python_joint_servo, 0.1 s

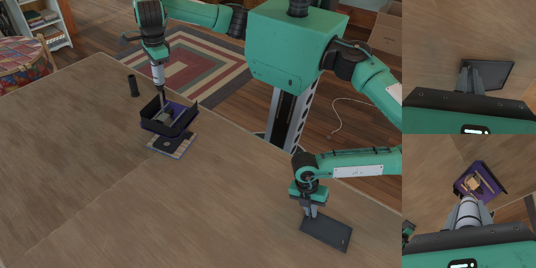R joints 113 40 -91 94 -71 102 75, 586 -207 355, 0 0 -100, -34 -94 0, 36. L joints 72 62 -89 114 66 -97 62, 493 388 20, -5 33 -94, -14 93 34, 10. Torso joints 552. Base. Camera 1096 444 883, -52 -48 -70, -66 75 -2
right.servo_j([1.979, 0.703, -1.588, 1.638, -1.237, 1.788, 1.315])
right.gripper.move(0.036)
left.servo_j([1.252, 1.088, -1.550, 1.986, 1.160, -1.692, 1.075])
left.gripper.move(0.010)
torso.move(0.552)
base.move(0.000, 0.000, 0.000)

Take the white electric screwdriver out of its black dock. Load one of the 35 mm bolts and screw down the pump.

right.servo_j([1.981, 0.703, -1.587, 1.638, -1.237, 1.788, 1.316])
right.gripper.move(0.026)
left.servo_j([1.234, 1.137, -1.518, 1.985, 1.213, -1.599, 1.026])
